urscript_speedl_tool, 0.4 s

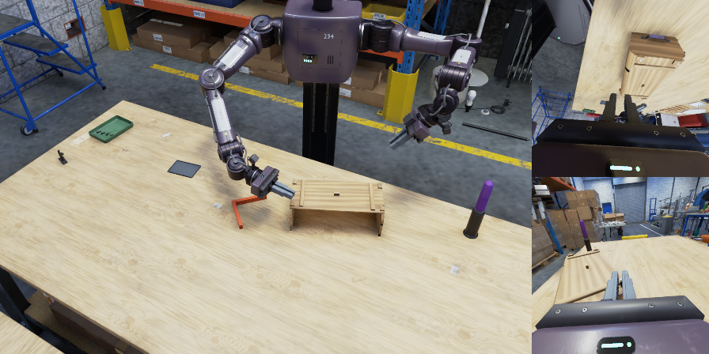R 38 1035 1108, 86 15 -49, -50 0 -87, 6. L 388 930 1225, -64 76 5, -10 -1 -100, 14. Base. Camera 1189, -3 65 76, 100 4 0

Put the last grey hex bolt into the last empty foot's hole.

speedl(in_tool([-0.008, 0.004, -0.001, 0.00, 0.00, 0.00]), a=5) # right
rq_move(255) # right
speedl(in_tool([0.000, 0.000, 0.000, 0.00, 0.00, 0.00]), a=5) # left
rq_move(222) # left
set_base([0.000, 0.000, 0.000])
